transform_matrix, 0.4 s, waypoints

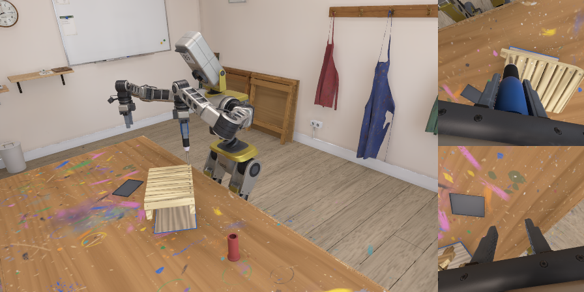R 380 -329 283, 0 0 -100, -63 -77 0, 46. L 309 117 332, 1 -1 -100, 52 85 0, 36. Base. Camera 992 1244 868, -55 -72 -42, -77 63 -6
right matrix: 0.775 -0.632 0.001 0.380 -0.632 -0.775 0.001 -0.329 0.000 -0.001 -1.000 0.283; gripper: 0.046
left matrix: -0.852 0.523 0.015 0.309 0.523 0.852 -0.007 0.117 -0.016 0.002 -1.000 0.332; gripper: 0.036
base: 0.000 0.000 0.000

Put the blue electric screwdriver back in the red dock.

right matrix: 0.775 -0.632 0.000 0.381 -0.632 -0.775 0.001 -0.329 0.000 -0.001 -1.000 0.283
left matrix: -0.849 0.529 -0.004 0.309 0.529 0.849 0.002 0.117 0.004 0.000 -1.000 0.327; gripper: 0.026
